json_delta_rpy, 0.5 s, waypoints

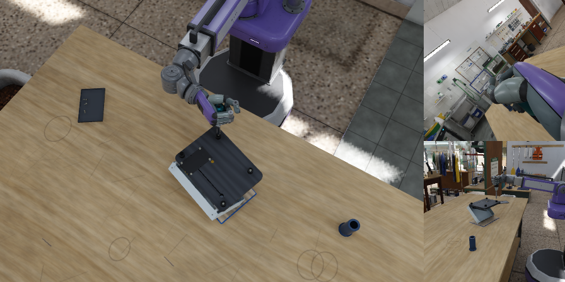R 570 276 375, -51 86 -2, 85 51 8, 0, tips 36 65 102, 18 32 74, 6 29 74, -8 26 68, -19 27 69. Base. Camera 1023 477 1300, -33 -22 -92, -53 85 -2

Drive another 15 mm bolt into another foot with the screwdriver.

{"arm": {"position": {"x": -1.2, "y": -2.2, "z": -3.5}, "rotation": {"roll": -0.3, "pitch": -0.2, "yaw": 0.0}, "thumb": {"thumb_x": -0.9, "thumb_y": 0.9, "thumb_z": -0.5}, "index": {"index_x": 0.3, "index_y": -0.6, "index_z": -1.1}, "middle": {"middle_x": 0.1, "middle_y": 0.0, "middle_z": -0.4}, "ring": {"ring_x": -0.1, "ring_y": 0.5, "ring_z": -3.0}, "little": {"little_x": 1.2, "little_y": -0.9, "little_z": -16.9}}, "base": {"forward": 0.1, "left": 0.0, "turn_left": 0.0}}
